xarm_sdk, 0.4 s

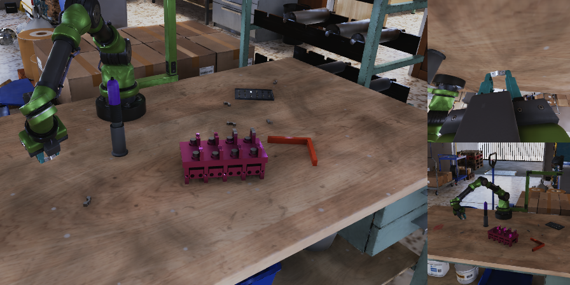R 292 -313 79, -58 9 -81, 14 -97 -20, 30. Camera 1270 -463 631, -72 49 -49, 55 84 2
arm.set_servo_cartesian([292.2, -312.6, 79.0, -166.0, 33.5, 15.8])
arm.set_gripper_position(272)

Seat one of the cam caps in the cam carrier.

arm.set_servo_cartesian([345.2, -244.8, 117.3, -156.1, 12.4, 30.1])
arm.set_gripper_position(236)
